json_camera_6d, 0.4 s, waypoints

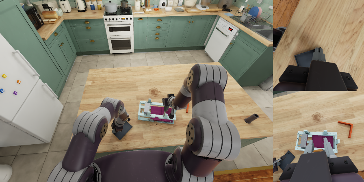R 214 66 832, -4 1 100, 100 -6 4, 35. L -180 327 948, -40 70 59, -36 -71 60, 2. Base. Camera 955, 0 -65 -76
{"right": {"position": [0.214, 0.066, 0.832], "rotation": [-0.064, -0.998, 0.005, 0.997, -0.064, 0.042], "gripper": 0.035}, "left": {"position": [-0.180, 0.327, 0.948], "rotation": [-0.845, -0.027, -0.535, -0.359, -0.712, 0.604], "gripper": 0.002}, "base": [0.000, 0.000, 0.000]}

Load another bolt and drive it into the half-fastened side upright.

{"right": {"position": [0.214, 0.067, 0.833], "rotation": [-0.064, -0.998, 0.008, 0.997, -0.064, 0.042], "gripper": 0.026}, "left": {"position": [-0.180, 0.327, 0.948], "rotation": [-0.845, -0.026, -0.534, -0.359, -0.712, 0.603], "gripper": 0.000}, "base": [0.000, 0.000, 0.000]}
